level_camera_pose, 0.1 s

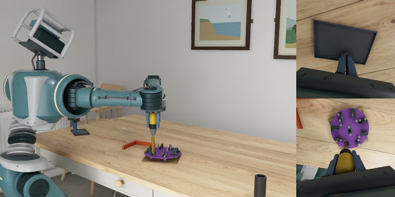R 24 369 1641, 0 100 1, 95 0 -33, 36. L -460 528 2170, 0 100 0, 33 0 -94, 4. Base. Camera 543, 0 14 99, 100 0 0
R506592660500600501595500467036 L385632793500600500533500406004 B500500500

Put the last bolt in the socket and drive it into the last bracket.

R506593660500600501595500467000 L385632793500600500533500406000
